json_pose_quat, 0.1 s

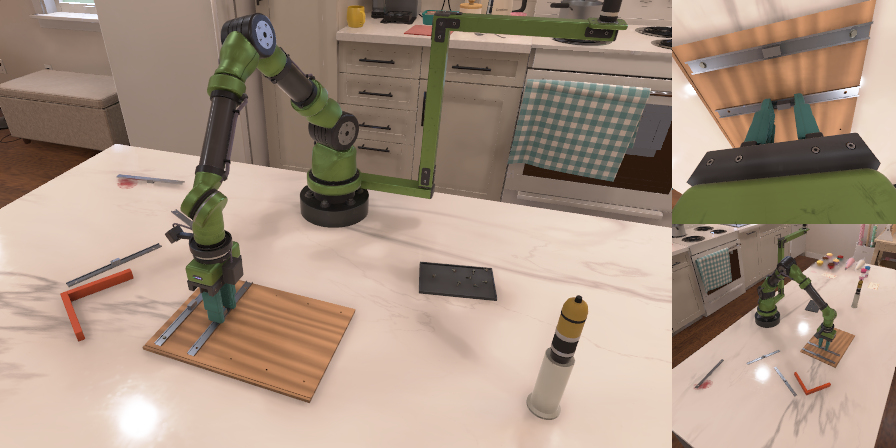R 433 -65 27, 0 -1 -100, -100 3 0, 30. Camera 988 351 632, -79 -28 -54, -33 95 -1
{"arm": {"position": [0.433, -0.065, 0.027], "rotation": [0.003, 0.697, -0.717, 0.003], "gripper": 0.030}}

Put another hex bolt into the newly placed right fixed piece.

{"arm": {"position": [0.431, -0.062, 0.035], "rotation": [0.002, 0.691, -0.723, 0.001]}}
